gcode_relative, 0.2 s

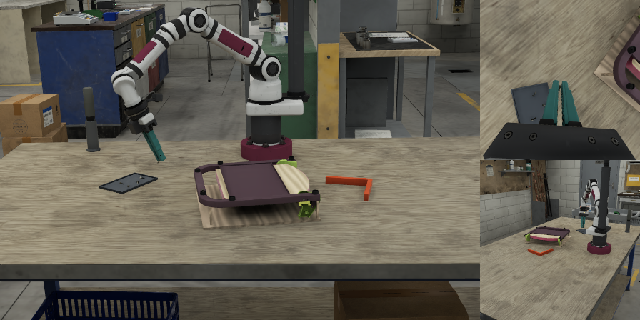R 261 -306 78, -12 35 -93, 73 66 15, 6. Camera 2108 45 635, -95 -6 -29, -5 100 -3

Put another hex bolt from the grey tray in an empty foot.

G91 G1 X7.3 Y23.6 Z7.5 A6.0 B3.8 C-3.6 S0.0
